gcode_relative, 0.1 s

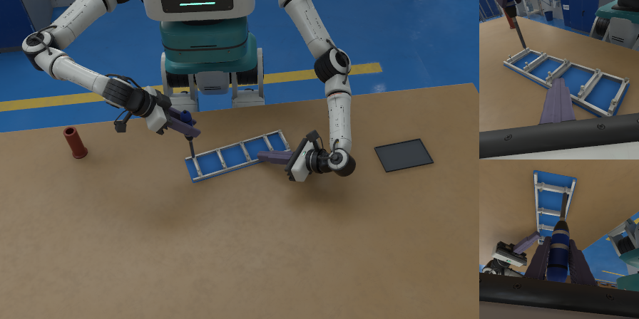R 434 -24 912, -22 60 -77, -94 -34 0, 30. L 445 170 787, -44 -80 -40, -87 49 -1, 0. Base. Camera 1350 150 1920, -62 -3 -78, 1 100 -5

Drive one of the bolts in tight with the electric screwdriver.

T1 G91 G1 X0.0 Y0.0 Z0.0 A0.0 B0.0 C0.0 S0.0
T2 G91 G1 X0.0 Y0.0 Z0.0 A0.0 B0.0 C0.0 S0.1
